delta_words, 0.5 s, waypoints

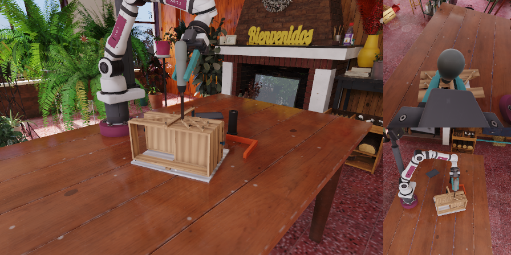R -32 100 676, -33 77 -55, -86 0 52, 29. Camera 395, 0 36 93, 100 1 0

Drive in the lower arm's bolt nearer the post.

R down 4 tipaway 0 close 29
